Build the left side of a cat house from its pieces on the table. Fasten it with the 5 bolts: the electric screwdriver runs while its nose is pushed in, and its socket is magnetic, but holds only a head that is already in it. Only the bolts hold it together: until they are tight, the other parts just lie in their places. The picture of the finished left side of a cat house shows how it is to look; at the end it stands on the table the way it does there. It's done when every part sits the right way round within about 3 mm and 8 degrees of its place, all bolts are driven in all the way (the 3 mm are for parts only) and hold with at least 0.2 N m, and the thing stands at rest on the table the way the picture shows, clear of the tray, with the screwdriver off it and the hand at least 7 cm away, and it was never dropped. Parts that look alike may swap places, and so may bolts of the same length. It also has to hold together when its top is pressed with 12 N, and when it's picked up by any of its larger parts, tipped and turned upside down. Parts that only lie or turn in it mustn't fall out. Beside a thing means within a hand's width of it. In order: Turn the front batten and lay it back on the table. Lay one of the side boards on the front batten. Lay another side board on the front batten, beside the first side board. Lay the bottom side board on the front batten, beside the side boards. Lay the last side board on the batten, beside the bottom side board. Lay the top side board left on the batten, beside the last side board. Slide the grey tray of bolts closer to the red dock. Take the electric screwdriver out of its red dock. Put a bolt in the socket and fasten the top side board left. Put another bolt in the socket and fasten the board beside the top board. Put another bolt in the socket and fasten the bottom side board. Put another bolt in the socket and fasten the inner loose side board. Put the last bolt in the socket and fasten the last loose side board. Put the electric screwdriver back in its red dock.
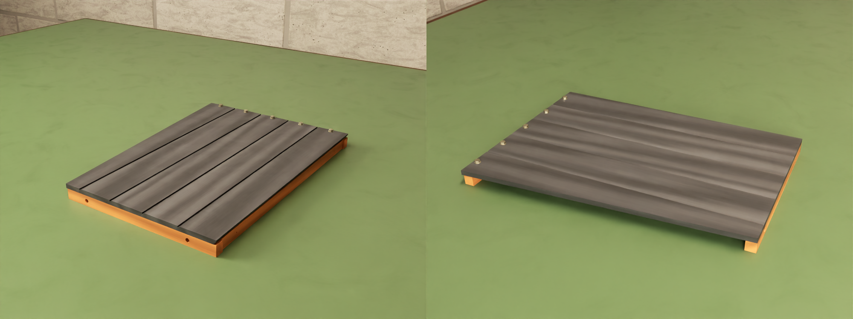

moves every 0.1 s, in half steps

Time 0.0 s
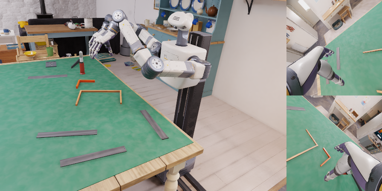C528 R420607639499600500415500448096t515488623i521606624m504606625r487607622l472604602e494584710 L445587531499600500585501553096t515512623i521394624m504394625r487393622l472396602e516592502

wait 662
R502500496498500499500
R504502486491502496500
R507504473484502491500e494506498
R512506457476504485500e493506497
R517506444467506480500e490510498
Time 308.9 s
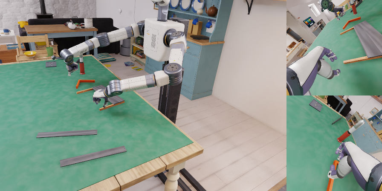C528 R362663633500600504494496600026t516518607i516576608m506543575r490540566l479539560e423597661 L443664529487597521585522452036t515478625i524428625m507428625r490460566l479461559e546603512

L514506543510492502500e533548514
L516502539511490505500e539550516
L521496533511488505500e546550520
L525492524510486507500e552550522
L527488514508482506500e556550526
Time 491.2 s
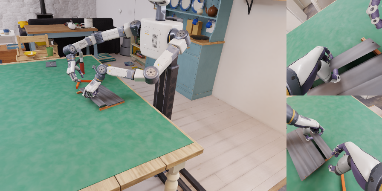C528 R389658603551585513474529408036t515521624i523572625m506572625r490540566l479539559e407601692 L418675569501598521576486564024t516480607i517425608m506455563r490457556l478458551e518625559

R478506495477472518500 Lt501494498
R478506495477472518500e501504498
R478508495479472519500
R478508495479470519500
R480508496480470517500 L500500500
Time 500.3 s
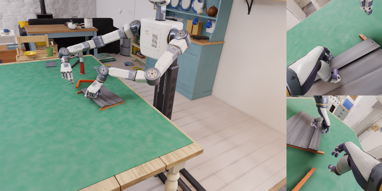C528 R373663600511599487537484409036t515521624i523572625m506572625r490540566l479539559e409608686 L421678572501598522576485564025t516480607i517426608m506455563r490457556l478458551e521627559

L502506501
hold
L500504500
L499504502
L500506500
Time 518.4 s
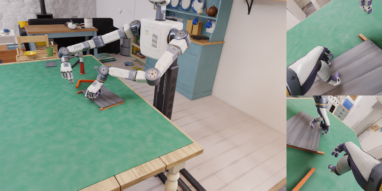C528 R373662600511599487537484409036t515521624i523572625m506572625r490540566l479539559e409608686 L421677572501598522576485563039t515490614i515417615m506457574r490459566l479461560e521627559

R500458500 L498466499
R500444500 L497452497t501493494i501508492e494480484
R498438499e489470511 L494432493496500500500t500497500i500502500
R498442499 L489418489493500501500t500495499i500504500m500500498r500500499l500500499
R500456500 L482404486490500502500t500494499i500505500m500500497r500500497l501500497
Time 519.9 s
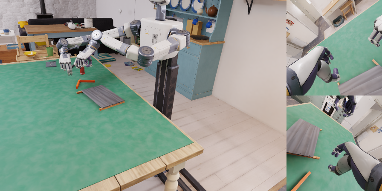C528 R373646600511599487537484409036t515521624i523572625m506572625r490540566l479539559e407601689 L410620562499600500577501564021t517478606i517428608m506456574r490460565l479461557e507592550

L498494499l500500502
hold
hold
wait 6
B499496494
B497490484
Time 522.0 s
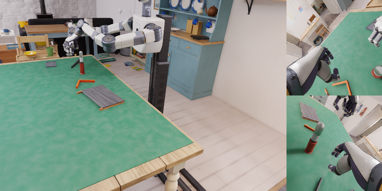C528 R342646707505599483497484401036t515521624i523572625m506572625r490540566l479539559e410601781 L360620658499600501596501527021t517478606i517427608m506456574r490460566l479461559e440591613

B510447424
B512451428
B513457436
B514464444
B513471454
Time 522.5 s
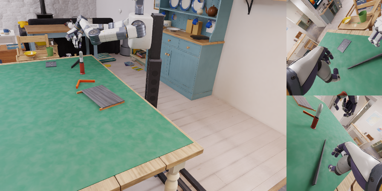C528 R338646777500598482471483406036t515521624i523572625m506572625r490540566l479539559e422601827 L342620724499600501600501501021t517478606i517427608m506456574r490460566l479461559e408591657

B510477463
B508484474
B505492486
hold
hold
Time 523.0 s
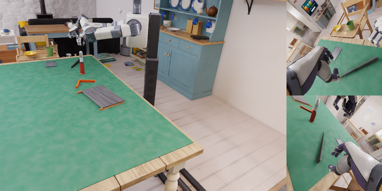C528 R340646801498598482462483409036t515521624i523572625m506572625r490540566l479539559e427601841 L339620749499600501600501491021t517478606i517427608m506456574r490460566l479461559e400591672

hold
hold
hold
hold
hold
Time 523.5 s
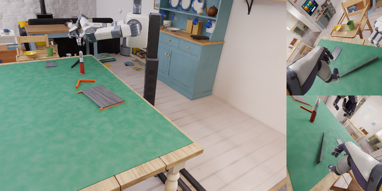C528 R340646801498598483462484409036t515521624i523572625m506572625r490540566l479539559e427601840 L339620748499600501600501491021t517478606i517427608m506456574r490460566l479461559e400591672

hold
hold
hold
hold
hold
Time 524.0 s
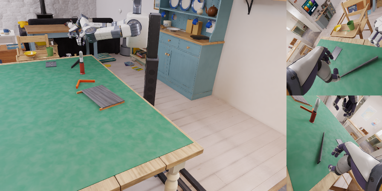C528 R340646801498599483462484409036t515521624i523572625m506572625r490540566l479539559e427601840 L339620748499600501600501491021t517478606i517427608m506456574r490460566l479461559e400591672

hold
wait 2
Lt500503505i500496507m499500506
Lt502511514i501485515m499494525
Lt501523517i502472515m499469545
Lt497528511i505475508m502443542
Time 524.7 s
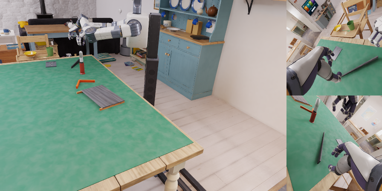C528 R340646801498599483462484409036t515521624i523572625m506572625r490540566l479539559e427601840 L339620748499600501600501491058t518495623i520400623m506445610r490460566l479461559e400591672

Lt498522503i503486501m504447527
Li502498500m500470506
Lt500504499i502502501m499489499
Li502501501m499492499
Lt499501500i502499500
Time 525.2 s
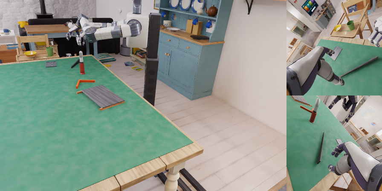C528 R340646801498599483462484409036t515521624i523572625m506572625r490540566l479539559e427601840 L339620748499600501600501491096t516511623i523396625m506398625r490460566l479461559e400591672

hold
hold
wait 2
Li500496499
hold
hold
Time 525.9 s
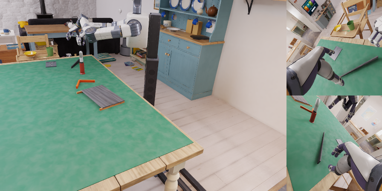C528 R340646801498599483462484409036t515521624i523572625m506572625r490540566l479539559e427601840 L339620748499600501600501491096t515512623i524395625m506394625r490460566l479461559e400591672

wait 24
Lt500498501i500503501m500503500
L500508500t500489501i500515501m500512500
L500520500t500488501i500514501m500512500
L500540500t500487501i500511500m500512500
L500560500i500510499m500512500
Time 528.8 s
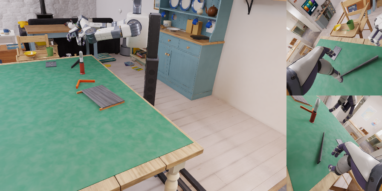C528 R340646801498599483462484409036t515521624i523572625m506572625r490540566l479539559e427601840 L339622748499600501600501491081t515503624i524408626m506405625r490460566l479461559e400593671

L499580502i500511500m500512500
L499594502t500498498i500511500m500512500
L499602502t500493499i500512500m500512500
L501606503t500490500i500505500m500505500e513536501
L501606503t500489500i500505500m500505500e508520501
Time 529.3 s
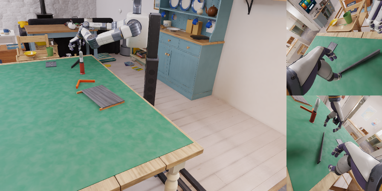C528 R340646801498599483462484409036t515521624i523572625m506572625r490540566l479539559e427601840 L339647749500600501600501491050t515490624i524426625m506425625r490460566l479461559e404604672

L501604503t500489500m500503500e505508504
L501592503t500499500i500503500
L501574503t500495499i500505499m500505499r500500498l500500499e508518512
L500554500t501490498i499506499m500506498r500500497l500500497
L500530500l501500497
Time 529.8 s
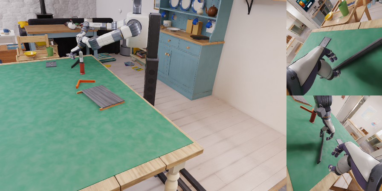C528 R340646801498599483462484409036t515521624i523572625m506572625r490540566l479539559e427600840 L339668749499600501600501491033t515479624i524431625m506431624r490460564l479461558e405608674

L500514500t500501501i500496501m500497501r500500499l501500500
Lt499504502i501495501r500500502l500500502
Lt499504501
Lr500500502l500500502
Ll500500501
Lr500500501
L500500500
hold
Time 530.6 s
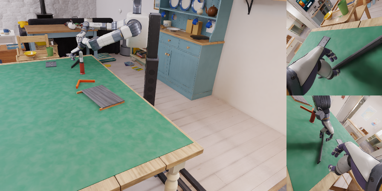C528 R340646801498599483462484409036t515521624i523572625m506572625r490540566l479539559e427600840 L339670749499600501600501491035t515478624i524428626m506428625r490460566l479461559e406609674

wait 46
L500502500
L500508500
L499518502
L497528501
L497532501
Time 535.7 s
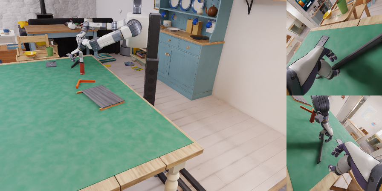C528 R340646801498599483462484409036t515521624i523572625m506572625r490540566l479539559e427600840 L339674749499600501600501491035t515478624i524428626m506428625r490460566l479461559e407610676

L497528501
L499520502
hold
L500502500
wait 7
Lt500495500i500506500m500505500
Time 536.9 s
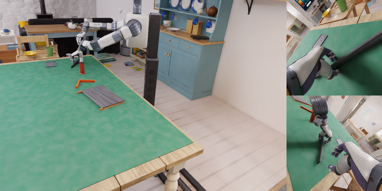C528 R340646801498599483462484409036t515521624i523572625m506572625r490540566l479539559e427600840 L339677749499600501600501491035t515478624i524428626m506428625r490460566l479461559e408612677

hold
Li500506500m500505500
Lt500499500i500502500m500501500
Lt500493499i499504499m500504499r500500499l500500499
Lt501486497i499507498m500507498r500500497l500500497
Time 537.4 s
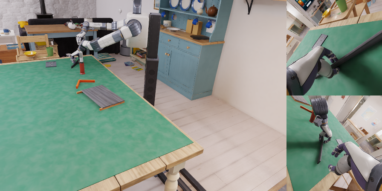C528 R340646801498599483462484409036t515521624i523572625m506572625r490540566l479539559e427600840 L339677749499600501600501491023t515473624i524435625m506433625r490460566l479461559e408612677

Lt501484496i499508498m500508498
Lt502480493i499511497m499510496r500500497l501500497
Lt502485494i499509497m499509497r500500497l501499498
Lt501488495i499509497l501499498
Lt501488495i498509497m500507498r500500497l500500498
Lt501487495i498510497m500507497l500500498
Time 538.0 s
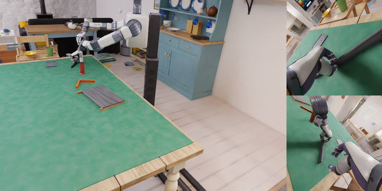C528 R340646801498599483462484409036t515521624i523572625m506572625r490540566l479539559e427600840 L339677749499600501600501491000t516458621i523443624m506442623r490460560l479460554e408612677

Lt501486495m500508497r500499497l500500498
Lt502485494i499511497l500499498
L500498500m500508497r499499498
L500492500t502484493i499512496m499509496r499499498
L499480502t501483493l500499499
